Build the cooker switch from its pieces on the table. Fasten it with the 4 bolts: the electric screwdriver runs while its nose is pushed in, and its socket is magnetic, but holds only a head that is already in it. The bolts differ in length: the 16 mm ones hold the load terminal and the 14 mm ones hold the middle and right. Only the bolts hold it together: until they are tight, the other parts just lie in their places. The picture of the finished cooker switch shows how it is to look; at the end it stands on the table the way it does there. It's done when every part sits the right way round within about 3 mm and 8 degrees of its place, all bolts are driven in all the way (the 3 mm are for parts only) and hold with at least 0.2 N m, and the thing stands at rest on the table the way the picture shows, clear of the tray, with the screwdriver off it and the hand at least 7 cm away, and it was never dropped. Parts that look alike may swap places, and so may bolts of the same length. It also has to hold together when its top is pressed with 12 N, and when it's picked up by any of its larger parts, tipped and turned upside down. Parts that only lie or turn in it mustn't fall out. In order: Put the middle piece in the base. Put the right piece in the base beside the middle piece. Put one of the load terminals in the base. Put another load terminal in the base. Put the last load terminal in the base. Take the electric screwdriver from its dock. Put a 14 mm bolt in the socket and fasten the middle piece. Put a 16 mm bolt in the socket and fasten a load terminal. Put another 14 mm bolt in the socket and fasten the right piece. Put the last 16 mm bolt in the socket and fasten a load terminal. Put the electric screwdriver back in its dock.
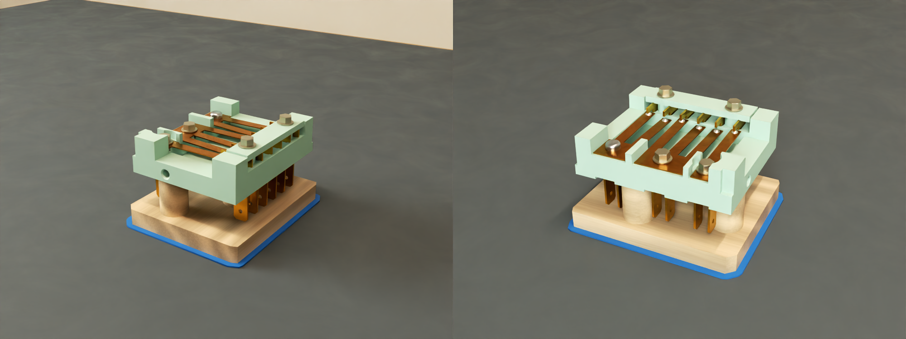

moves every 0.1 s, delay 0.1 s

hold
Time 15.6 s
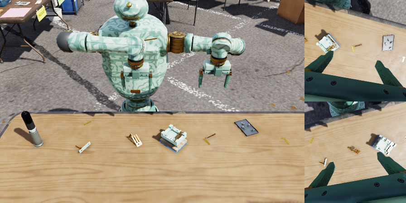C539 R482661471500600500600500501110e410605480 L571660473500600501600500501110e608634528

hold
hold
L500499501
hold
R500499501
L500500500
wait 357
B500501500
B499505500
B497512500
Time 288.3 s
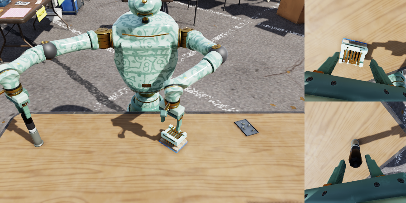C539 R351686450500600501418499558052e365638521 L522698448499600500424499565080e576628494

R500524501
R500517501
R500510501
hold
R500500500
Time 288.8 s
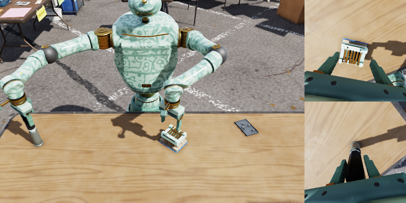C539 R351696450500600500418500558044e365642521 L522698448499600500424499565080e576628494

hold
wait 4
R500499501500500500460
R500499501500500500460
R500500501500500500461
hold
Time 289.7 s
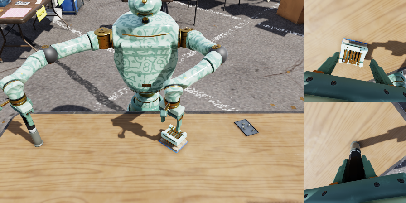C539 R351696450499600500418500558033e365642521 L522698448499600500424499565080e576628494

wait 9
R500498500
R499494500
R499486499
R499477499
R500467500
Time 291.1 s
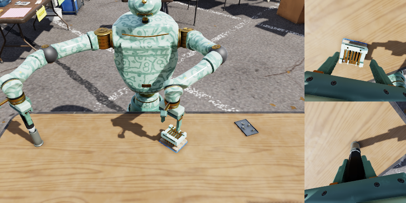C539 R351692449500600500418500558033e365640521 L522698448499600500424499565080e576628494

R500459501
R500454501
R500453500
R500459499
R499468500
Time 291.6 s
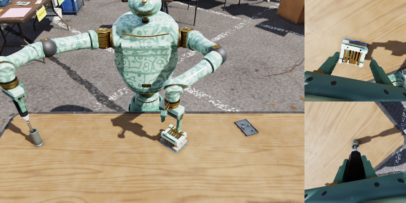C539 R350670449500600500418500558033e367630519 L522698448499600500424499565080e576628494

R500480501
R501490502
R501496501
hold
hold
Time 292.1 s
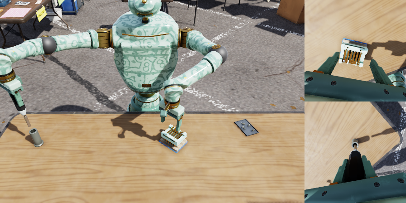C539 R350665449500600500418500558033e368627518 L522698448499600500424499565080e576628494

hold
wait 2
B500504500
B500515500
B500530500
B500543501
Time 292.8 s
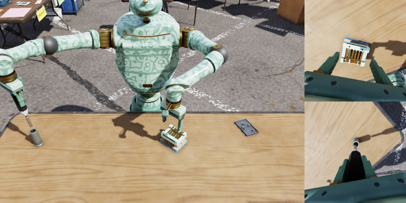C539 R356666449500600500418500558033e375627518 L527698448499600500424500565080e582628494

B500552501
R502497501 B500558500
B500560500
B500556501
B500549501
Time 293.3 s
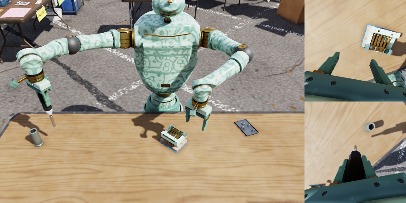C539 R387665449499600500418500557033e404627518 L558699449499600500424499565080e612628495

B500538500
B500524500
hold
hold
hold
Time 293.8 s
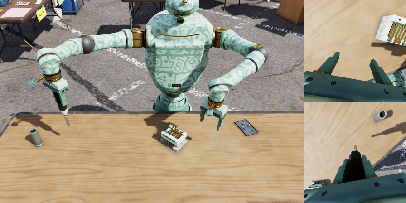C539 R397665450500600500418500557033e415627518 L569698449499600500424499565080e623628495

hold
hold
hold
hold
hold
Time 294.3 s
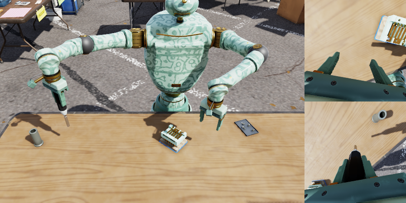C539 R397665450500600500418500557033e415627518 L569698449499600500424499565080e623628495

hold
hold
hold
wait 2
L501499501500500500486
L506500505500497500500
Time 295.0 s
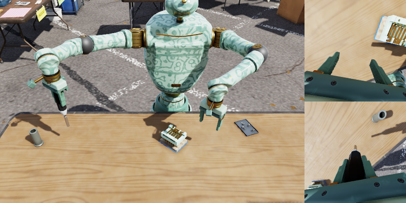C539 R397665450500600500418500557033e415627518 L569698449499600500424499565066e623628495

L513502509500494500487
L524503515500490500500
L534504521500486500486
L540505525500483500500
L543505527500481500486
